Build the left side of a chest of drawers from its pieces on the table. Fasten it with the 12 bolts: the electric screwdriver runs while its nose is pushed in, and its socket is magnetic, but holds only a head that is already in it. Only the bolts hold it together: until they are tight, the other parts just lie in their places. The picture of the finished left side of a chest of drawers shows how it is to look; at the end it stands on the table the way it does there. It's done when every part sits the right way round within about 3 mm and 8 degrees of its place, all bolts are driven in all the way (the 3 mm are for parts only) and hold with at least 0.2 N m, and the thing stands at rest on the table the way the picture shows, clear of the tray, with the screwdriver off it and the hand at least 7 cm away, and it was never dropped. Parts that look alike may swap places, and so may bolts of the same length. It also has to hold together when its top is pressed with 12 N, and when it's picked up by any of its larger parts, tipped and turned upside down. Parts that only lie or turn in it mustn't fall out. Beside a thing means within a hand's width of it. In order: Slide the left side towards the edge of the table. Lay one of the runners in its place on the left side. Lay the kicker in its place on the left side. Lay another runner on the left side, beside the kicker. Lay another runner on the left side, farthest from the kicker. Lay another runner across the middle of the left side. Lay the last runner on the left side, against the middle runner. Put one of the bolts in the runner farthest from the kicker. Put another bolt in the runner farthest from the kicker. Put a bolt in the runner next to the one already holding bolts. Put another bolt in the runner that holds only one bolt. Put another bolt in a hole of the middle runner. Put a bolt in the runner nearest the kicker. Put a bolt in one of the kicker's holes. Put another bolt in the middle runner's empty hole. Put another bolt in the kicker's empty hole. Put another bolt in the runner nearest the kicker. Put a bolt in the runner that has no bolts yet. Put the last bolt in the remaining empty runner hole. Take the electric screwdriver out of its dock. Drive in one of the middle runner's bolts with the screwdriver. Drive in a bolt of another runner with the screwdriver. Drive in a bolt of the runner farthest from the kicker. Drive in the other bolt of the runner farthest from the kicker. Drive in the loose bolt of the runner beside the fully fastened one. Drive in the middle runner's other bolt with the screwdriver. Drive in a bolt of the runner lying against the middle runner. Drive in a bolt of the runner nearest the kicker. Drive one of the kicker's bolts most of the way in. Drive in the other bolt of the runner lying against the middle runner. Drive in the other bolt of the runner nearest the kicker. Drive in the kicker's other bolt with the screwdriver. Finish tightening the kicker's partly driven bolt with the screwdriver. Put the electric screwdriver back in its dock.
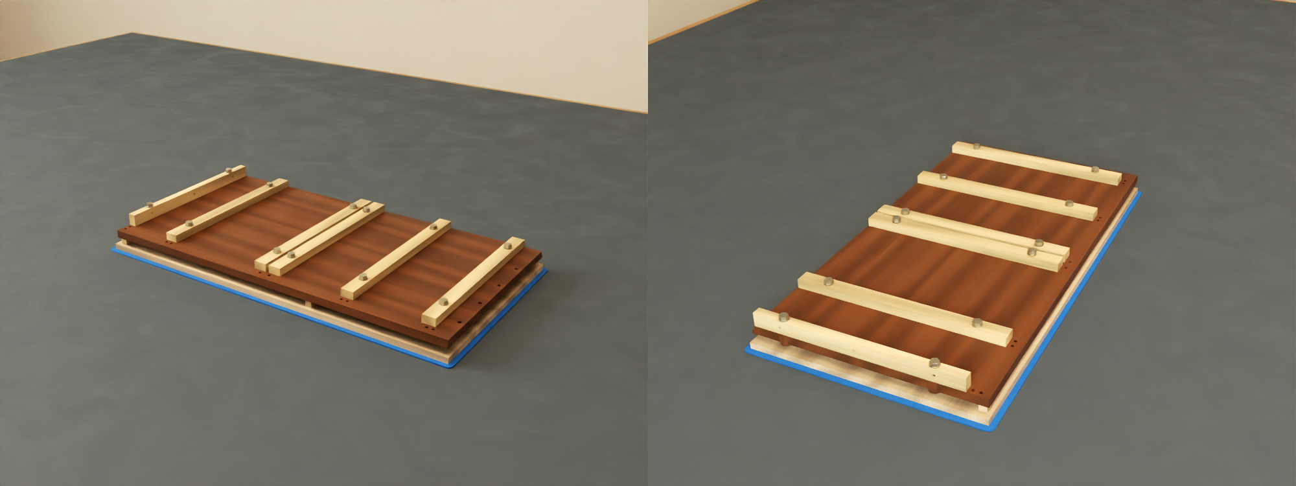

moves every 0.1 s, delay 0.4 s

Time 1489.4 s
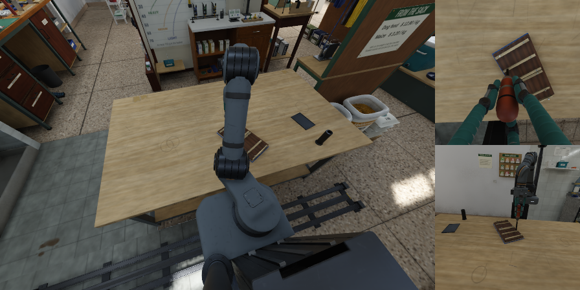C556 R517652399500600500555500583033e513550347

hold
hold
hold
hold
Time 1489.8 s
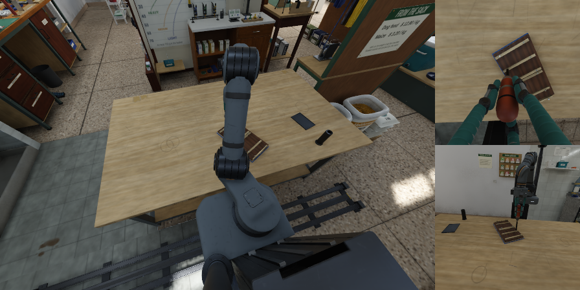C556 R517652399500600500555500583033e513550347

hold
R500499499
hold
hold
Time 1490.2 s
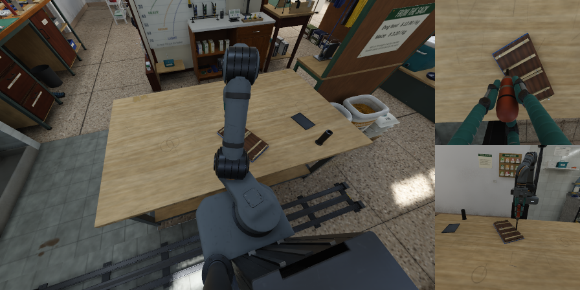C556 R517652399500600500555500583033e513550347

hold
hold
hold
hold
